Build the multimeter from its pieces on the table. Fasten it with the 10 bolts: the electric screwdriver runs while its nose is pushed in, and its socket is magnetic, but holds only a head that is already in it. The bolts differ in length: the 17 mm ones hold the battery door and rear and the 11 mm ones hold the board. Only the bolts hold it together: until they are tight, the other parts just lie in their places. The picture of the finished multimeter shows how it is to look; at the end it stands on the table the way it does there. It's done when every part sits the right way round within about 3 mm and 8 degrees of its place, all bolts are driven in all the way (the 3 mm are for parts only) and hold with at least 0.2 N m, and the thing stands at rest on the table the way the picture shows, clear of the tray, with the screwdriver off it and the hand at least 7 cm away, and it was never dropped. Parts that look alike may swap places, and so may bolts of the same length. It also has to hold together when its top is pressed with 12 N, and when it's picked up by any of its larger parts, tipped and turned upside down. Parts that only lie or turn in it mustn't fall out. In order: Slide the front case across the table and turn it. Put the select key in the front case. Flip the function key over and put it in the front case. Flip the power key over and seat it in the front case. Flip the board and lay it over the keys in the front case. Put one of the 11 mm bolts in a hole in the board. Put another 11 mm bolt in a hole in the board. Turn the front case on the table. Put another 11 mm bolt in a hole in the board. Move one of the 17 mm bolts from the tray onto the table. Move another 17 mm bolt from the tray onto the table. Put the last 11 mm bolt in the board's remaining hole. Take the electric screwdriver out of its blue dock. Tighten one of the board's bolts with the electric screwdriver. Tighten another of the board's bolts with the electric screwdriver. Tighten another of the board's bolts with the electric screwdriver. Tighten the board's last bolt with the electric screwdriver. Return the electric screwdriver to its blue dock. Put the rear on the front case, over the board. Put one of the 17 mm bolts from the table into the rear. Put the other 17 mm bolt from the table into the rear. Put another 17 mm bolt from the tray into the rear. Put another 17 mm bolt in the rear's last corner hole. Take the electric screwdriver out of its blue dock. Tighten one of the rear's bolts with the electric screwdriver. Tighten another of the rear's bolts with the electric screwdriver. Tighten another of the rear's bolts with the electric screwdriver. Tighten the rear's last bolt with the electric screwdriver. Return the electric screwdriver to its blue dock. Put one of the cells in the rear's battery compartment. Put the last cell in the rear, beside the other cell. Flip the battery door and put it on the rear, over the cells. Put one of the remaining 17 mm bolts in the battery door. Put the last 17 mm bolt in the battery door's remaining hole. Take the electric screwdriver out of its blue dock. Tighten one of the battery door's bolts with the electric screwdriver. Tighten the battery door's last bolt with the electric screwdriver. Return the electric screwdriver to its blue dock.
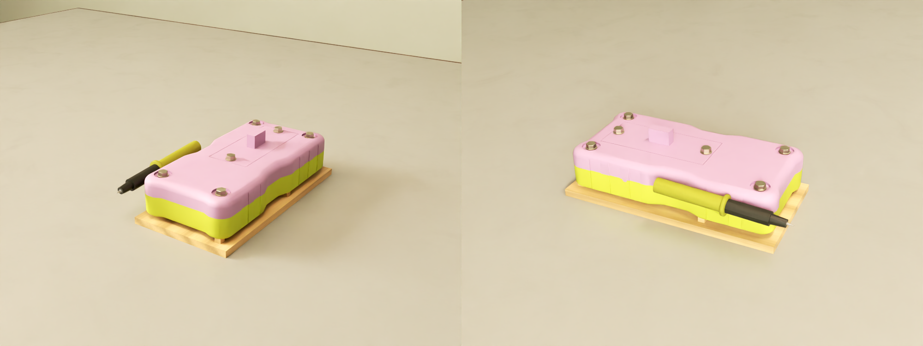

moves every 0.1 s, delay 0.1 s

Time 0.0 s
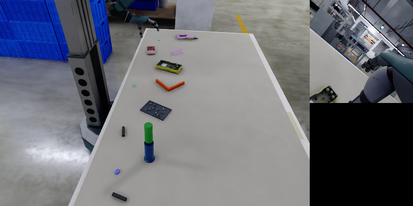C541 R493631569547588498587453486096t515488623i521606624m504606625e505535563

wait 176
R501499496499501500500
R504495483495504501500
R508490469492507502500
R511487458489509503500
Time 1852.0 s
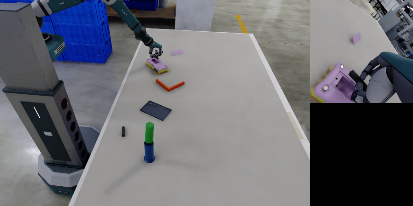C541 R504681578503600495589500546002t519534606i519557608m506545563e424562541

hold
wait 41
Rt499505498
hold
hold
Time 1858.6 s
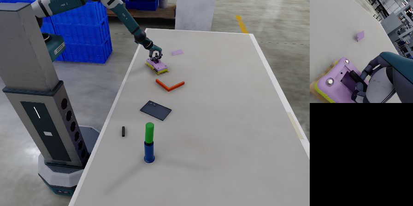C541 R504686577505600493587499549002t519534606i519557608m506545563e425566542

R500503500
R500503500
hold
hold
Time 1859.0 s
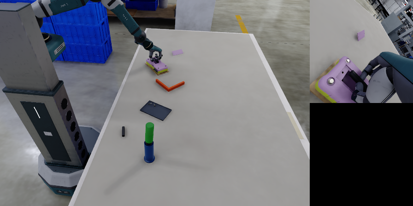C541 R504687577505600493587499549002t519534606i519557608m506545563e426567542

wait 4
Ri501495498
Rt500502499i500498499
Rt500499500i500501500
Rt500497501i500503500
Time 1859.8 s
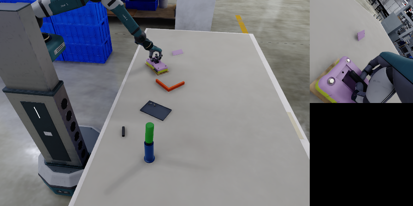C541 R504688577505600493587499549002t519534606i519557608m506545563e426567542

Rt500496501i500503500
Rt500498500
R500499499t500501499
R502490497
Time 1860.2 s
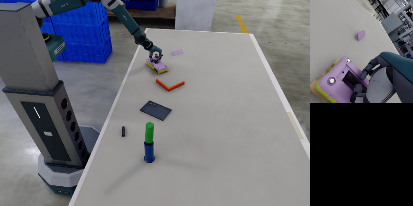C541 R504688577505600493587499549007t518530607i519560608m506545563e426567542

R504478493499500500500i500502500m500499502
R507470488i499502500m500499506
R508470484499501499500t499500500i499501500
R506480487499501500500m500500506
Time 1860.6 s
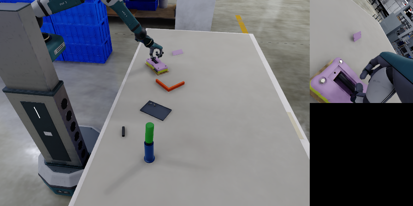C541 R505682575505600492587499549006t519532606i519561608m506544564e425562540

Rm500500506
hold
hold
hold
